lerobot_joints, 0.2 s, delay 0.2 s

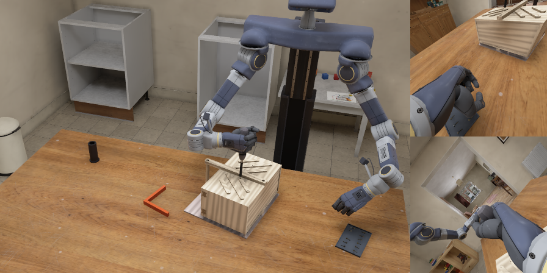R joints 40 44 -47 63 127 -97 3, 454 -106 363, -72 70 5, 70 71 10, 0, tips 35 63 103, 20 37 68, 5 36 68, -9 33 64, -22 31 61. L joints 64 40 -69 68 80 -78 -46, 459 242 87, -30 -30 -91, -71 70 0, 4, tips 17 -33 106, 18 -61 108, 6 -43 74, -10 -41 66, -21 -39 59. Torso joints 651. Base. Camera 1864 80 1230, -81 -23 -53, -28 96 2
{"right_j1.pos": 39.5, "right_j2.pos": 43.7, "right_j3.pos": -47.4, "right_j4.pos": 62.9, "right_j5.pos": 126.7, "right_j6.pos": -96.6, "right_j7.pos": 2.7, "right_grip.pos": 0, "right_thumb_x.pos": 35.1, "right_thumb_y.pos": 63.5, "right_thumb_z.pos": 102.9, "right_index_x.pos": 19.9, "right_index_y.pos": 37.4, "right_index_z.pos": 68.2, "right_middle_x.pos": 5.3, "right_middle_y.pos": 36.1, "right_middle_z.pos": 68.3, "right_ring_x.pos": -9.5, "right_ring_y.pos": 32.6, "right_ring_z.pos": 63.6, "right_little_x.pos": -21.9, "right_little_y.pos": 31.1, "right_little_z.pos": 61.0, "left_j1.pos": 63.6, "left_j2.pos": 39.7, "left_j3.pos": -68.5, "left_j4.pos": 67.8, "left_j5.pos": 80.0, "left_j6.pos": -78.5, "left_j7.pos": -46.5, "left_grip.pos": 4, "left_thumb_x.pos": 17.1, "left_thumb_y.pos": -33.4, "left_thumb_z.pos": 106.1, "left_index_x.pos": 18.0, "left_index_y.pos": -60.9, "left_index_z.pos": 107.7, "left_middle_x.pos": 6.4, "left_middle_y.pos": -43.4, "left_middle_z.pos": 73.7, "left_ring_x.pos": -9.6, "left_ring_y.pos": -40.6, "left_ring_z.pos": 65.7, "left_little_x.pos": -21.2, "left_little_y.pos": -39.3, "left_little_z.pos": 59.3, "t1.pos": 651.2, "forward.pos": 0.0, "left.pos": 0.0, "turn_left.pos": 0.0}

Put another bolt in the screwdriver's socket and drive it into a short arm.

{"right_j1.pos": 39.2, "right_j2.pos": 48.1, "right_j3.pos": -49.1, "right_j4.pos": 66.7, "right_j5.pos": 125.7, "right_j6.pos": -98.3, "right_j7.pos": 2.6, "right_grip.pos": 0, "right_thumb_x.pos": 34.1, "right_thumb_y.pos": 64.4, "right_thumb_z.pos": 102.2, "right_index_x.pos": 20.9, "right_index_y.pos": 45.4, "right_index_z.pos": 59.2, "right_middle_x.pos": 4.7, "right_middle_y.pos": 44.1, "right_middle_z.pos": 59.3, "right_ring_x.pos": -9.5, "right_ring_y.pos": 42.6, "right_ring_z.pos": 52.6, "right_little_x.pos": -21.9, "right_little_y.pos": 42.0, "right_little_z.pos": 47.9, "left_j1.pos": 63.6, "left_j2.pos": 39.7, "left_j3.pos": -68.5, "left_j4.pos": 67.8, "left_j5.pos": 80.0, "left_j6.pos": -78.5, "left_j7.pos": -46.4, "left_grip.pos": 4, "left_thumb_x.pos": 17.1, "left_thumb_y.pos": -33.2, "left_thumb_z.pos": 106.1, "left_index_x.pos": 17.7, "left_index_y.pos": -60.7, "left_index_z.pos": 107.5, "left_middle_x.pos": 6.1, "left_middle_y.pos": -43.3, "left_middle_z.pos": 73.6, "left_ring_x.pos": -9.7, "left_ring_y.pos": -40.6, "left_ring_z.pos": 65.8, "left_little_x.pos": -21.0, "left_little_y.pos": -39.3, "left_little_z.pos": 59.5, "t1.pos": 650.6, "forward.pos": 0.0, "left.pos": 0.0, "turn_left.pos": 0.0}
